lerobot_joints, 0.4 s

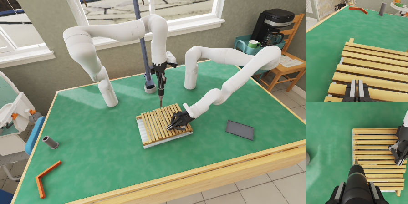R joints 14 45 -87 89 -136 -89 -7, 281 36 281, 0 0 -100, 100 7 0, 36. L joints -36 79 -62 119 4 4 82, 452 42 69, 7 -86 -50, -98 -16 15, 3. Camera 908 -95 795, -69 8 -72, 21 97 -10
{"right_j1.pos": 13.7, "right_j2.pos": 44.5, "right_j3.pos": -87.3, "right_j4.pos": 88.7, "right_j5.pos": -135.6, "right_j6.pos": -89.0, "right_j7.pos": -6.6, "right_grip.pos": 42, "left_j1.pos": -36.4, "left_j2.pos": 78.7, "left_j3.pos": -62.0, "left_j4.pos": 119.1, "left_j5.pos": 4.2, "left_j6.pos": 4.0, "left_j7.pos": 81.6, "left_grip.pos": 3}

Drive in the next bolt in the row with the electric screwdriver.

{"right_j1.pos": 13.8, "right_j2.pos": 44.4, "right_j3.pos": -87.4, "right_j4.pos": 88.5, "right_j5.pos": -135.7, "right_j6.pos": -89.2, "right_j7.pos": -6.6, "right_grip.pos": 31, "left_j1.pos": -36.1, "left_j2.pos": 78.6, "left_j3.pos": -61.7, "left_j4.pos": 119.0, "left_j5.pos": 4.0, "left_j6.pos": 3.9, "left_j7.pos": 81.5, "left_grip.pos": 8}
